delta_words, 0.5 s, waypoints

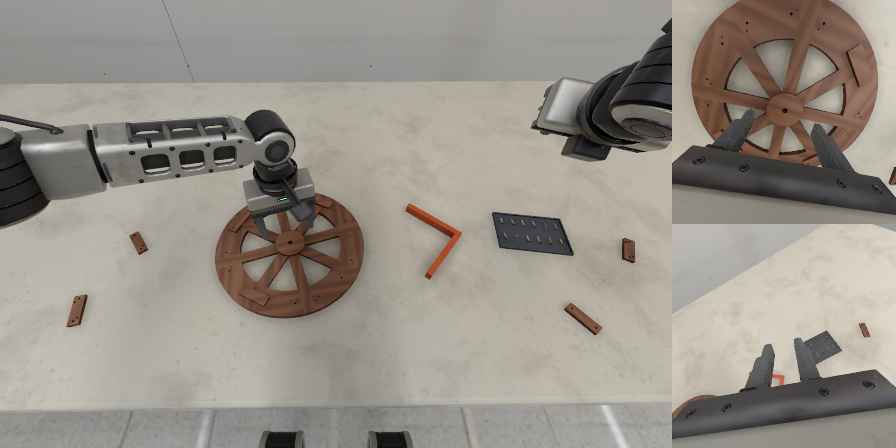R 312 252 351, 31 66 68, 91 0 -41, 29. L -95 476 351, 0 100 0, -95 0 -32, 79. Base. Head 0 53. Camera 547, 0 80 60, 100 0 0

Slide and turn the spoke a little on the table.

R right 0 L down 18 away 1 tipaway 0 open 3 B500500500 E500500
